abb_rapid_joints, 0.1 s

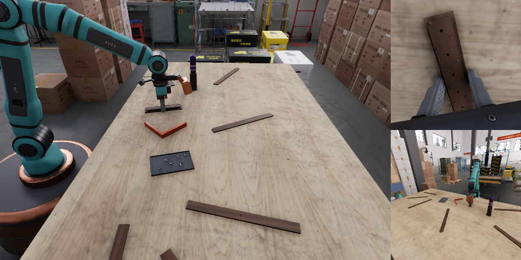R joints 0 9 110 0 61 -3, 700 0 12, 1 0 -100, -5 100 0, 36. Base. Camera 731 -994 572, 10 81 -58, 99 -13 -1
MoveAbsJ [0.0,8.5,110.1,0.1,61.2,-3.1], vmax, fine, tool0;
g_MoveTo 36.2;
Set_base [0.0,0.0,0.0];

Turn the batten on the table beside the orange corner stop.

MoveAbsJ [0.0,8.5,110.0,0.1,61.3,-3.4], vmax, fine, tool0;
g_MoveTo 33.2;
